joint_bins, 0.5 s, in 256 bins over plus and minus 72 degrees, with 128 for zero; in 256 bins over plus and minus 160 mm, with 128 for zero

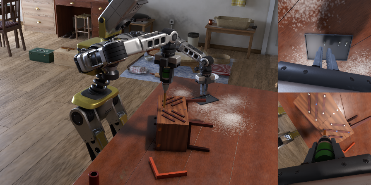R joints 117 26 -95 100 -65 93 -17, 398 -66 316, 0 0 -100, 100 0 0, 37. L joints 67 74 -84 86 -95 73 151, 414 465 48, 0 0 -100, 65 76 0, 12. Torso joints 386. Base. Camera 987 -1352 885, -45 79 -41, 86 50 2

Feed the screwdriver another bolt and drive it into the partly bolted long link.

127 128 128 129 127 127 128 0 128 128 128 128 128 128 128 27 128 128 128 128
